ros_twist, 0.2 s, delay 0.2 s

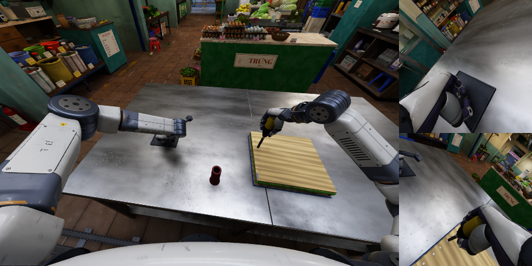R 514 -284 189, -1 7 -100, 97 25 1, 27, tips 15 24 124, 23 65 125, 5 66 125, -10 43 56, -22 42 51. L 602 177 2, 4 5 -100, -59 -81 -6, 3, tips 18 -34 107, 18 -60 108, 7 -43 74, -10 -40 66, -21 -39 60. Base. Head 0 48. Camera 129 0 597, 67 0 -74, 0 -100 0

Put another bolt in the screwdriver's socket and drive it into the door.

right_twist: {linear: {x: 0.000, y: 0.000, z: 0.000}, angular: {x: 0.00, y: 0.00, z: 0.00}}
right_gripper: {position: 0.012}
right_thumb: {thumb_x: 0.000, thumb_y: 0.000, thumb_z: 0.000}
right_index: {index_x: 0.000, index_y: 0.000, index_z: 0.000}
right_middle: {middle_x: 0.000, middle_y: 0.000, middle_z: 0.000}
right_ring: {ring_x: 0.000, ring_y: 0.000, ring_z: 0.000}
right_little: {little_x: 0.000, little_y: 0.000, little_z: 0.000}
left_twist: {linear: {x: 0.004, y: -0.001, z: 0.009}, angular: {x: 0.00, y: 0.00, z: 0.00}}
left_gripper: {position: 0.003}
left_thumb: {thumb_x: -0.005, thumb_y: 0.000, thumb_z: -0.001}
left_index: {index_x: 0.000, index_y: 0.000, index_z: 0.000}
left_middle: {middle_x: 0.000, middle_y: 0.000, middle_z: 0.000}
left_ring: {ring_x: 0.000, ring_y: 0.000, ring_z: 0.000}
left_little: {little_x: 0.000, little_y: 0.000, little_z: 0.000}
cmd_vel: {linear: {x: 0.000, y: 0.000}, angular: {z: 0.00}}
head: {pan: 0.00, tilt: 0.00}
